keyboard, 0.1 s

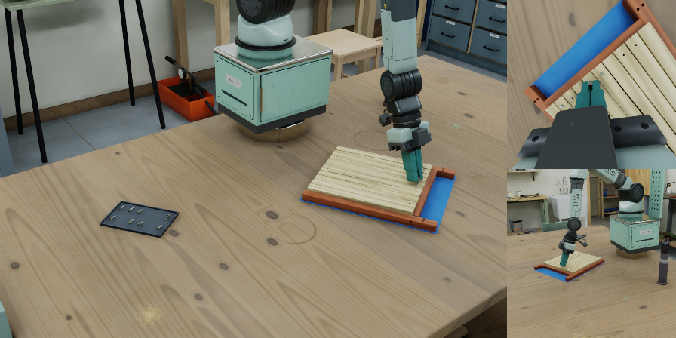R 383 734 1236, 20 94 -28, -82 0 -58, 6. Camera 778, 0 50 87, 100 0 0

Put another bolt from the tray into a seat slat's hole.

> z15
